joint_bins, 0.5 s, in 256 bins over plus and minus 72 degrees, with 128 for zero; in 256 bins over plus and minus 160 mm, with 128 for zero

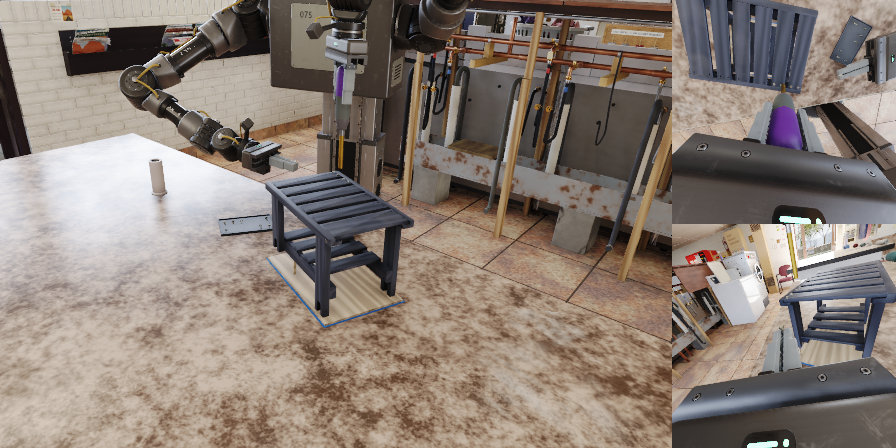R joints 55 41 -114 119 23 3 -136, 367 2 185, 17 98 -9, 98 -17 0, 2. L joints 127 25 -106 122 -71 26 -38, 437 155 390, 3 -3 -100, -71 -71 0, 33. Torso joints 783. Base. Camera 1478 518 624, -85 -30 -44, -35 94 3

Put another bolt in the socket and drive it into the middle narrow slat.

128 128 128 128 128 128 128 0 127 103 140 128 134 128 158 0 128 128 128 128
